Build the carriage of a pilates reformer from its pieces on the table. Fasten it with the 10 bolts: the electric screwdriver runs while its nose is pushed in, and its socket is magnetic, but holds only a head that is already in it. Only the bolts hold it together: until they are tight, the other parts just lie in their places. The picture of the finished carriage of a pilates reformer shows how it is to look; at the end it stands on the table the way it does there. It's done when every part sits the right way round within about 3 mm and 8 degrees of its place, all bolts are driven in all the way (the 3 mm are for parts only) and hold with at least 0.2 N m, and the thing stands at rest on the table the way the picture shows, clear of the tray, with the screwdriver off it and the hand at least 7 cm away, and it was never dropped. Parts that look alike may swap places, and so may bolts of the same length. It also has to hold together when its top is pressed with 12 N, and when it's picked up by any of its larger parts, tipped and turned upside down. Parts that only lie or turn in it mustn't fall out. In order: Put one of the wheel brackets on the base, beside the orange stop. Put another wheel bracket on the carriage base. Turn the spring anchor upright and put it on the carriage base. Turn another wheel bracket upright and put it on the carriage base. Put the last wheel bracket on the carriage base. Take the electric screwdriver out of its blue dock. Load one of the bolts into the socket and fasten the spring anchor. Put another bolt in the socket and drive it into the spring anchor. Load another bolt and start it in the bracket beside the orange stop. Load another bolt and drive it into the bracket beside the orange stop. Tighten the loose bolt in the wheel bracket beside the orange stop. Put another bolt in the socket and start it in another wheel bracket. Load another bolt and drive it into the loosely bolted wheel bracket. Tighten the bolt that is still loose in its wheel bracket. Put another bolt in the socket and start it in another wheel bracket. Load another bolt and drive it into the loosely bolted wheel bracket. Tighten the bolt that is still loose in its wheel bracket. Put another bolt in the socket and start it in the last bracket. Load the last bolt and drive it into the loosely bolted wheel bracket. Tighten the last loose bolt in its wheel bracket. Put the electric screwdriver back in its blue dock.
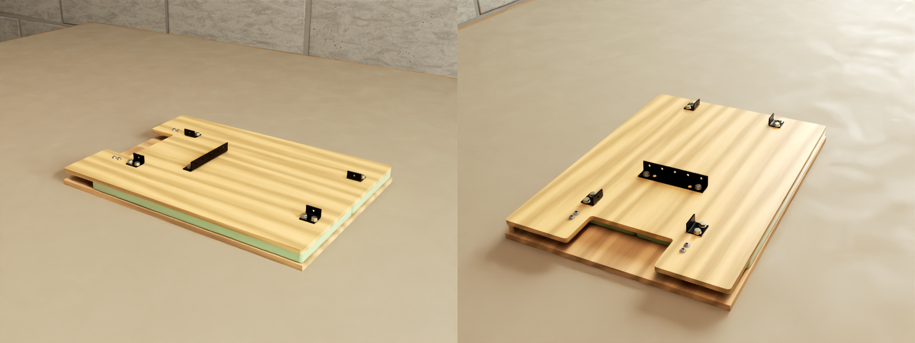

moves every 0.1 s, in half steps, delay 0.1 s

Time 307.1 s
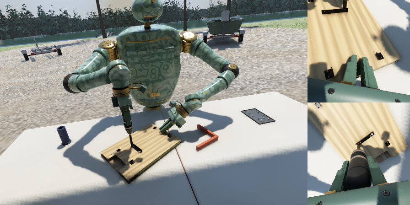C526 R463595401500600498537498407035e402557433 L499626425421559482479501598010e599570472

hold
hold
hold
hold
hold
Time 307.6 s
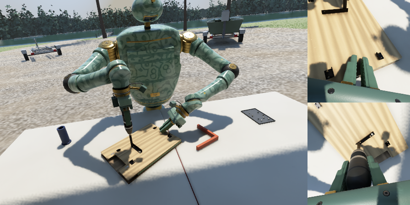C526 R463595401500600498538498407035e402557433 L499626425422559482479501598010e599570472

hold
hold
hold
hold
hold
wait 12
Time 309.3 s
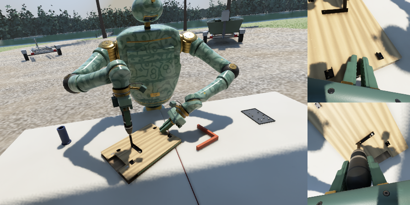C526 R463595401500600498537498407035e402557433 L499626425422559482479501598010e599570472

hold
hold
hold
hold
hold
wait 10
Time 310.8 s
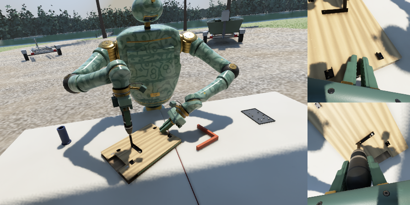C526 R463595401500600498537498407035e402557433 L499626425422559482479501598010e599570472

hold
hold
hold
hold
hold
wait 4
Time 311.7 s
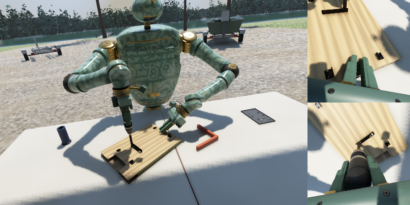C526 R463595401500600498537498407035e402557433 L499626425422559482479501598010e599570472

hold
hold
hold
hold
hold
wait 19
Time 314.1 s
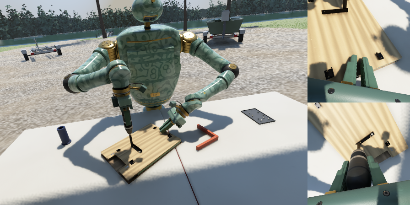C526 R463595401500600498537498407035e402557433 L499626425422559482479501598010e599570472

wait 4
R498504501
R500500500
R500494500
R500488500
R498478501 L504506502
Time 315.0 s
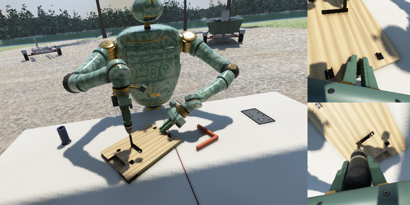C526 R463594401500600498537498407035e402556433 L499626424421559482479501598010e599570472

R500470500 L508500505
R500470500 L510492505
R501478502 L518478506
R501484502 L531468509
R501490502 L547468516501504495500
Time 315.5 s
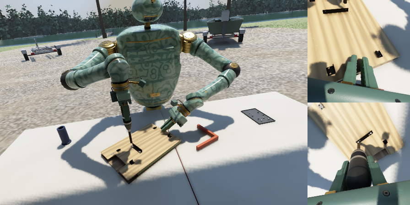C526 R463588401500600498537498407035e402551432 L501624425422560483479501598010e601568473

L564474520502508492500
L577484523502512487500
L587494527503514482500
R499498503 L590502530504518479500
L595506529503520477500
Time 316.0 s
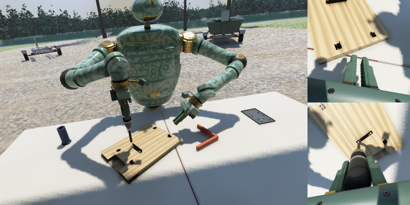C526 R463588401500600498537498407035e402551432 L520618430427568489487502599010e612560481

L596506528503520477500
L598506530503520477500
L600506531500520477500
L600508531500520477500
L601508532499520475500
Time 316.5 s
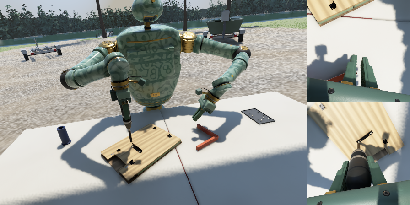C526 R463588401500600498537498407035e402551432 L546620438442581501505502600010e620551490

L600504531497520476500
L600504531497520476500
L603506531497520476500
L604506528495520477500
L603504527494520475500
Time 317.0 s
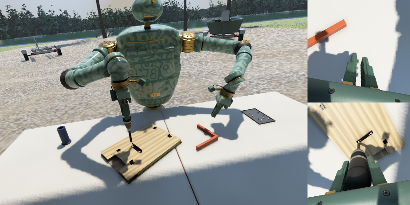C526 R463588401500600498537498407035e402551432 L574622445462592507523502597010e625546501

L603504527494520475500
L600504526494520478500
L600504526492520479500
L600504526491520477500
L600504526491518477500
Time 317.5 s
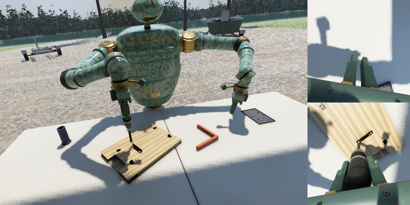C526 R463588401500600498537498407035e402551432 L601623452483598506541502591010e628542513

L596504524489518478500
L590502521489518481500
L580500517490516483500
L558500511493510488500
L536500509495506491500
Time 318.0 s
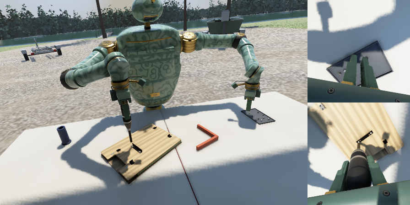C526 R463588401500600498537498407035e402551432 L627624457501600497556502583010e629538525

L518500506
hold
L501498502
hold
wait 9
L500502500
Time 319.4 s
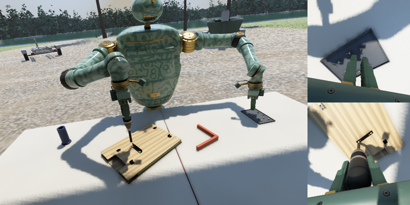C526 R463588401500600498537498407035e402551432 L632624458505600495558501581010e629537527

L501506502
L499512503
L499518503
L501522502
L501522502
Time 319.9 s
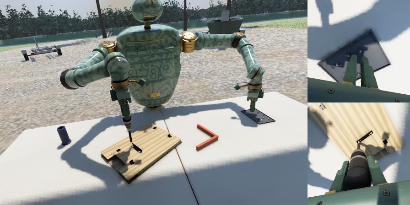C526 R463588401500600498537498407035e402551432 L632627459505600495558501581010e629538526

L501520502500498500500
L501516502
L500510500
L500506500
hold
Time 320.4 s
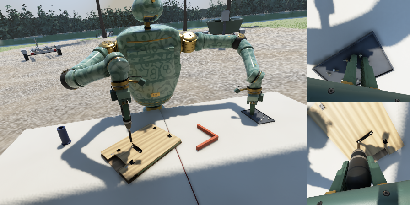C526 R463588401500600498537498407035e402551432 L632632459504600495557501582010e629539524

L499500503
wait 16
L500500500500500500497
hold
hold
hold
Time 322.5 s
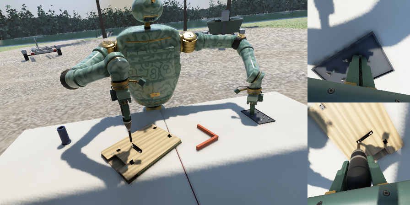C526 R463588401500600498537498407035e402551432 L632632459505600495557501582003e629539524

L500500500499500498497
hold
hold
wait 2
L499500503500500500508
hold
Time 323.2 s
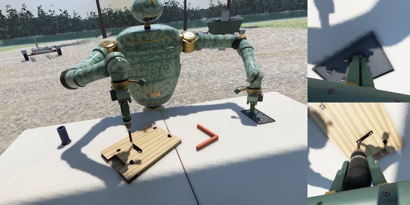C526 R463588401500600498537498407035e402551432 L632632459505600495557501582002e629539524

hold
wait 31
L500500500500500500490
L500496500
L500490500
L497482502501500502500
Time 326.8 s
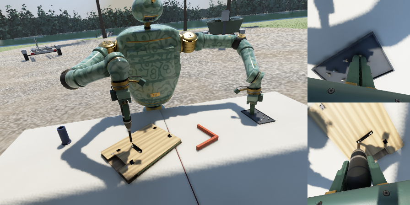C526 R463588401500600498537498407035e402551432 L632632459505600495557501582002e629539524

L491474501
L478472499503496505500
L460474496506492510500
L436482494510488517500
L417492494513484522500
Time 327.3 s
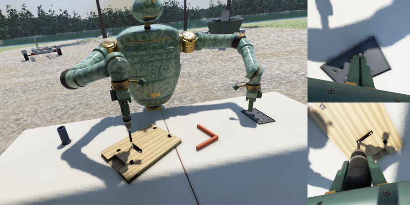C526 R463588401500600498537498407035e402551432 L627626458501600498555501584002e629538524

L406496491513482525500e499506463
L402498492514482527500
R503496505 L402496492512482528500
R509496511500502500500 L402498492512482528500
R522492524500506500500 L400496490510482529500
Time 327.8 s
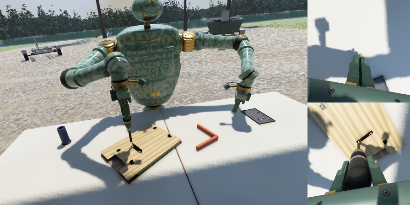C526 R463588401500600498537498407035e402550432 L602625456478597508540501591002e628541516

R534488538500508500500 L402496489509482530500
R548484553500510500500 L402498489507480531500
R559484563500512500500e535486484 L402498489507480531500e494514471
R562482568500512500500 L402496489506482529500
R564480567500512500500 L401496487504482530500
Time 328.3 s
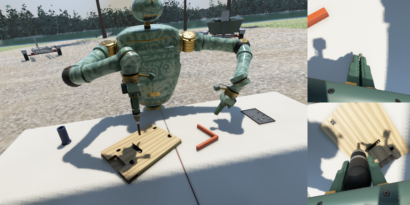C526 R474585413500600497529498404035e408547429 L575624454451587511523501597002e627545507

R563478569502512499500 L398498487503480531500
R564482571502512499500 L401498487503480531500
R564482571500512500500 L402496485501482529500
R563480569499512498500e569474491 L405494482500482531500
R559484563501512497500 L404494484498480532500
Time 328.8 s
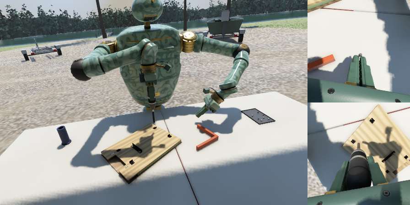C526 R492581431499600497518498402035e423538425 L548623450428570504506500600002e623552500

R553492550502510499500 L404494484497480530500e480538479
R546498533 L404494484497480530500
R536502520500502500500 L404494484497480530500
R522502510 L416494485495482526500
R513502506 L426496486493484523500
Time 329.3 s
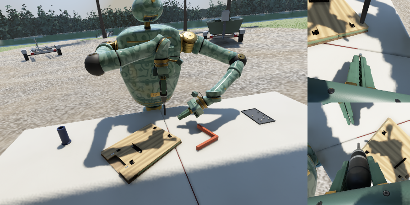C526 R505580443499600498511498401035e438535424 L521622445412547490489500599002e617564495

R507500503 L447498490494488518500
L465498493497492511500
L482498497499494505500
hold
hold
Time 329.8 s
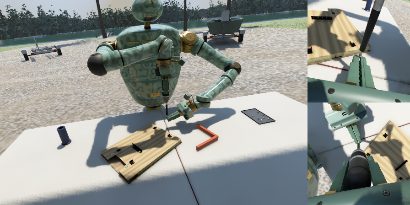C526 R507580443499600498511498401035e440535424 L508621443408534480479500598002e612574494

hold
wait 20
R499498503
R498502501
R498508501500502500500
R497510502
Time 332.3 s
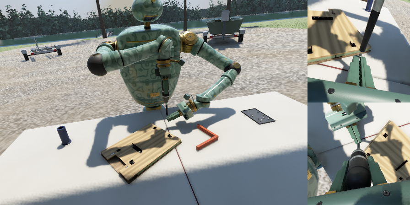C526 R507581443499600498511498401035e440535424 L508621443408533480479501598002e612574495

R497508502
R497504502
R498502501
R498502501499502498500
hold
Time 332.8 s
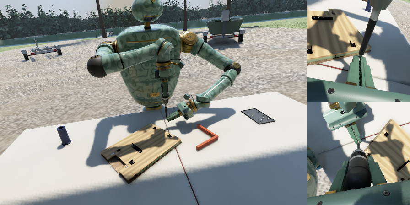C526 R507583444499600498510498401035e439537424 L508621443408534480479501598002e612574495

R501498502
R502498503
R499498503
hold
R498498501
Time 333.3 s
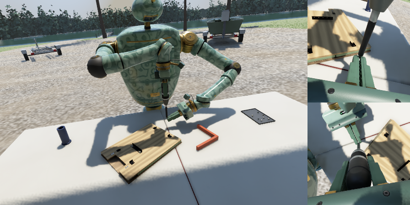C526 R507584444500600497509497400035e439538424 L508621443408534480479501598002e612574495

R497498499
R499500498
R500498500501506502500
R503498501498512501500
R501498502498512501500
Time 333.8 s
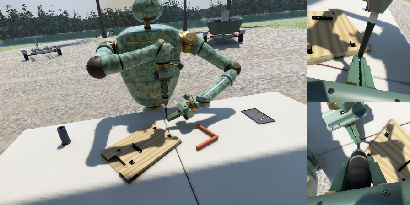C526 R506584443500600498507498400035e438538424 L508621443408534480479501598002e612574494

R501498502
R499498503500492500500e501512502
R499498503500474500500
R498500501500474500500
L500498500
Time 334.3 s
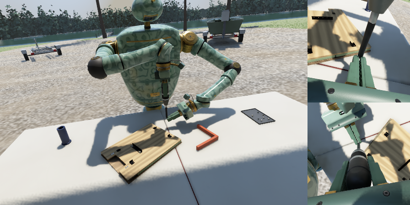C526 R507584444499600497511497401035e439539425 L508621443408534480479501598002e612573495

R500498500500502500500
R499498503500512500500
R499500503500514500500
hold
hold
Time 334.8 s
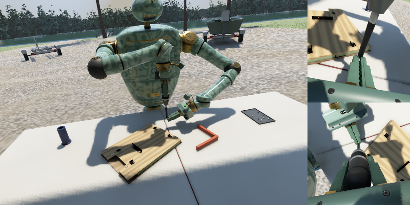C526 R507585444500600497510497401035e439539425 L508621443408534480479501598002e612573495

hold
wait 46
L498498501500500500514
L498498501500500500508
hold
R500494500 L501500502
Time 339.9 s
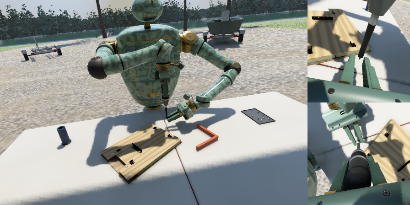C526 R507585444499600497509497400035e439539425 L508621443408534480479501598013e612573494

R498492501 L501502502
R499488498
R501486495 L498502501
R500486481 L503502493
R501490462 L512500486
